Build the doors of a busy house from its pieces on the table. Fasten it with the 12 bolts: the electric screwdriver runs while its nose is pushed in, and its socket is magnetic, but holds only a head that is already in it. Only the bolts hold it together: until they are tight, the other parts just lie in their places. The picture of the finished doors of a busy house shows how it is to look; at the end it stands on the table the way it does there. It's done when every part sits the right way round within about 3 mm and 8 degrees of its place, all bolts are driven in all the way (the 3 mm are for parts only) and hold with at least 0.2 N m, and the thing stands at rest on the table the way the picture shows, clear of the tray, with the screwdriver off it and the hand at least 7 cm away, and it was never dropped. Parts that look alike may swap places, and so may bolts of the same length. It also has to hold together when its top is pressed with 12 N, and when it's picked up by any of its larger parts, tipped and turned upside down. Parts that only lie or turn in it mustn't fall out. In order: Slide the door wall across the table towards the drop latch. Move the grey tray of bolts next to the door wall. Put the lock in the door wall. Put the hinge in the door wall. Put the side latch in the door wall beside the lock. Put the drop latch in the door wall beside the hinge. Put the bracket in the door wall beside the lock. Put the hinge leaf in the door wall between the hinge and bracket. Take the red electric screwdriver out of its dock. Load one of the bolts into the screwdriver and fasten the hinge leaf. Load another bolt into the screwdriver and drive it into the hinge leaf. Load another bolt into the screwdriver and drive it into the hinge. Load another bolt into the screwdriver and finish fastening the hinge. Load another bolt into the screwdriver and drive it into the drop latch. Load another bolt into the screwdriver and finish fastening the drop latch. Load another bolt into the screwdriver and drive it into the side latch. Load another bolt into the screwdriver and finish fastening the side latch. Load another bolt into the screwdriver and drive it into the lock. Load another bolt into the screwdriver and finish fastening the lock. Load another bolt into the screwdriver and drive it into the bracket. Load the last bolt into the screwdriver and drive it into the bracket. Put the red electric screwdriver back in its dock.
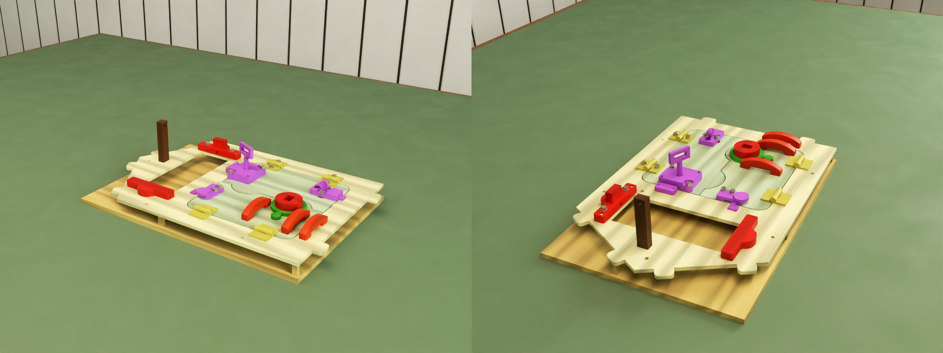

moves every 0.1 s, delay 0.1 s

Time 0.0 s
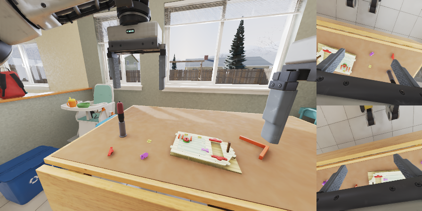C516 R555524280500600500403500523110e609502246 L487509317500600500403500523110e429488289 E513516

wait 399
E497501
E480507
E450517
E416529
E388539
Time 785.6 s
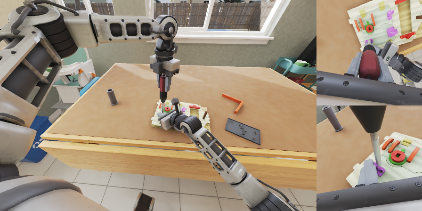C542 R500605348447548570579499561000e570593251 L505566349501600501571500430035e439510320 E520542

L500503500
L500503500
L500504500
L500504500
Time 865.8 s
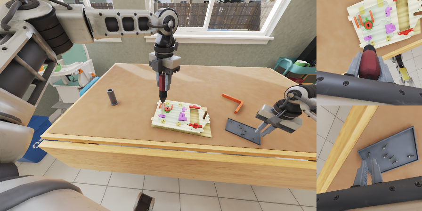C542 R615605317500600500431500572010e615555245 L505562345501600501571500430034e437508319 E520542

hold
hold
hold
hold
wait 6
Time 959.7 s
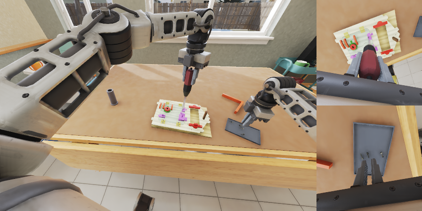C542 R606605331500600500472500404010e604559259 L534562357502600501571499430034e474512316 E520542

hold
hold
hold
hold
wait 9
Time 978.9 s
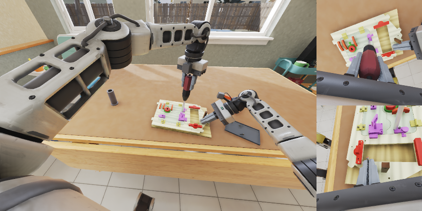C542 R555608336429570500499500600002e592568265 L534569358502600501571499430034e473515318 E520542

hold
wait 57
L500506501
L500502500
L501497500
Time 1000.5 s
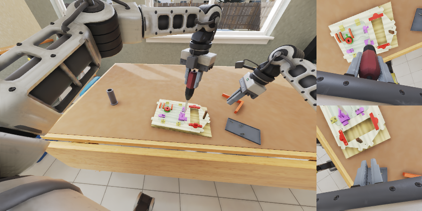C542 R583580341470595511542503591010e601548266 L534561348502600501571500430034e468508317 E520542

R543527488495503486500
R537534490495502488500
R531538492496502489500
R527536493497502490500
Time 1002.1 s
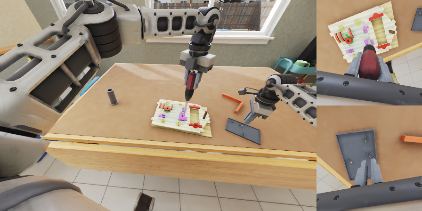C542 R610605334500600500547500588010e604551262 L534561348502600501571500430034e468509317 E520542

hold
hold
hold
hold
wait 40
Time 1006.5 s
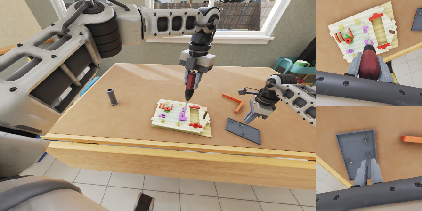C542 R610605334500600500547500588010e604551262 L534561348502600501571500430034e468509317 E520542

hold
hold
hold
hold
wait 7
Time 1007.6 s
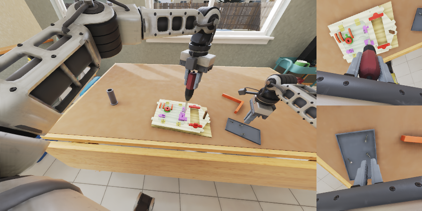C542 R610605334500600500547500588010e604551262 L534561348502600501571500430034e468509317 E520542

hold
hold
hold
hold
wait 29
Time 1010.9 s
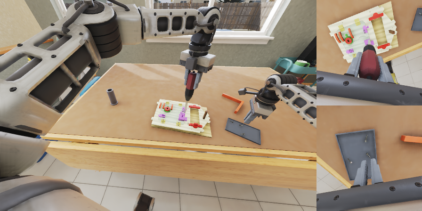C542 R610605334500600500547500588010e604551262 L534561348502600501571500430034e468509317 E520542

hold
hold
hold
hold
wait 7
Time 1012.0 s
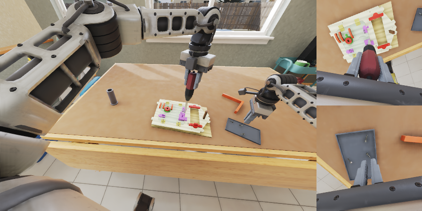C542 R610605334500600500547500588010e604551262 L534561348502600501571500430034e468509317 E520542

hold
hold
hold
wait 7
R500502500
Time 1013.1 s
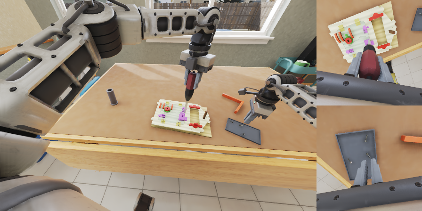C542 R610605334500600500547500588010e604551262 L534561348502600501571500430034e468509317 E520542

R500509500500499500500 L500500500
R500516500 L501501499
R501517500500499500500 L501502499
R501515499 L500502499
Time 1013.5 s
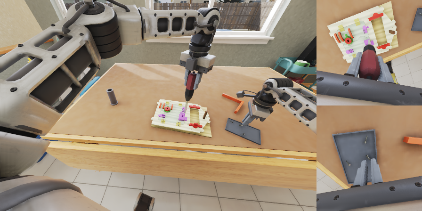C542 R610609334500600500546500589010e603553262 L535562347502600501571500430034e468509317 E520542

R501512499 L500502500
R500508500 L500502500
R500504500 L500501500
L499501500
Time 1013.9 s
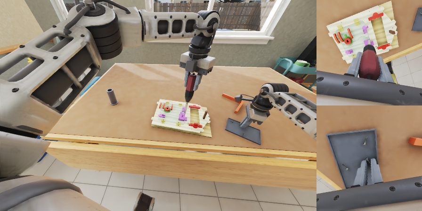C542 R610614334500600500546500589010e603555263 L535563347502600501571500430034e468510317 E520542

L500501500
L500501500
hold
hold
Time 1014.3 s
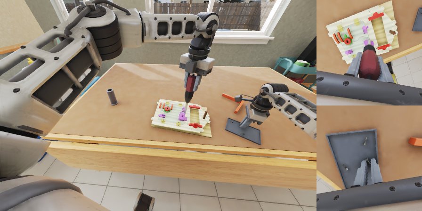C542 R610614334500600500546500589010e603555263 L535564347502600501571500430034e468510318 E520542

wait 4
R500500500500500500490
L500500499
L500501499
L500502500
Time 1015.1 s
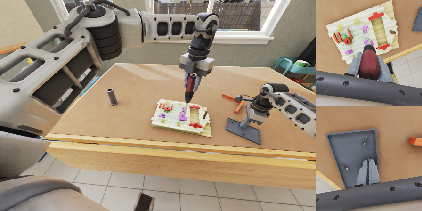C542 R610614334500600500546500589002e603555263 L535564347502600501571500430034e468510318 E520542

L500502501
L500502500
L500503500
L500504500
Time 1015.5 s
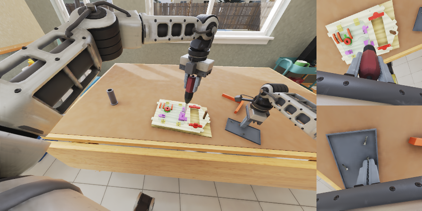C542 R610614334500600500546500589002e603555263 L535565347502600501571500430034e468511318 E520542

L500505500
hold
L500504500
L500504500
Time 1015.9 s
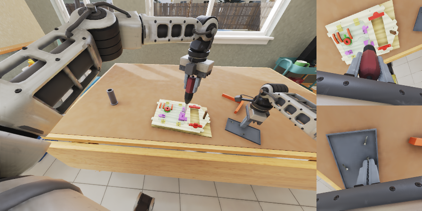C542 R610614334500600500546500589002e603555263 L535566347502600501571500430034e468511318 E520542

hold
hold
hold
hold
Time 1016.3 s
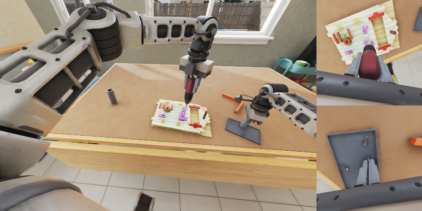C542 R610614334500600500546500589002e603555263 L535566347502600502571500430034e468511318 E520542

hold
hold
hold
hold
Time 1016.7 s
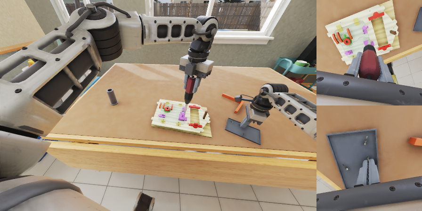C542 R610614334500600500546500589002e603555263 L535566347502600502571500430034e468511318 E520542

hold
hold
hold
hold
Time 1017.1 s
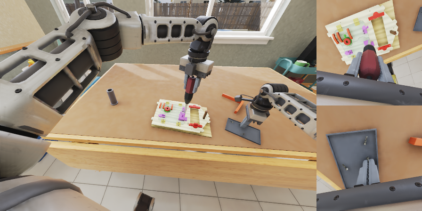C542 R610614334500600500546500589002e603555263 L535566347502600502571500430034e468511318 E520542

hold
hold
hold
hold
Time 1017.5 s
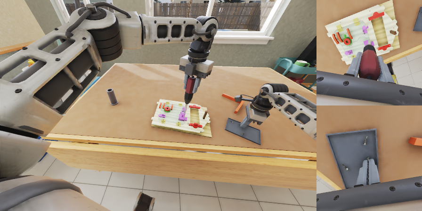C542 R610614334500600500546500589002e603555263 L535566347502600502571500430034e468511318 E520542

hold
hold
hold
hold
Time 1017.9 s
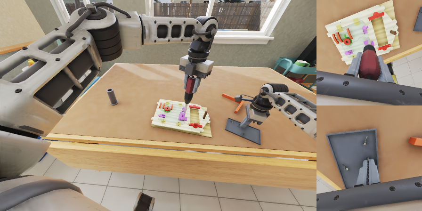C542 R610614334500600500546500589002e603555263 L535566347502600502571500430034e468511318 E520542

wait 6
R500499500
R500490500 L500503500
R498481501500500501500 L500504500
R486479505502499506500
R472482509505498511500 L500504500
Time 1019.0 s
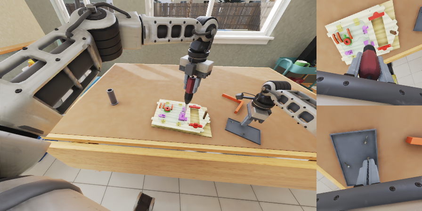C542 R610610334499600500546500589002e603553263 L535566347502600502571500430034e468511318 E520542

R460490513507497516500
R453496516508496519500 L500504500
R450497519509496521500 L500505500
R450496519509496521500
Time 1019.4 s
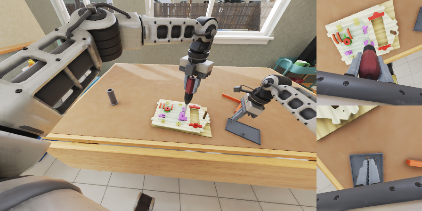C542 R594604340477597509542501591002e603555263 L535566347502600502571500430034e468511318 E520542

R451496519509497521500e484515506
R452496518509497520500 L500505500
R456497515508497518500
R462500512507497515500 L500505500
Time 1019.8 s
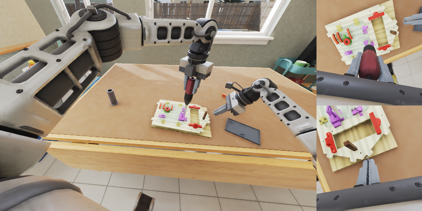C542 R570603349445581520536501593002e595563266 L535568347502600502571500430034e468512318 E520542

R472504509505498511500
R482509506503499507500 L500505500
R492510503
R498511501500500501500
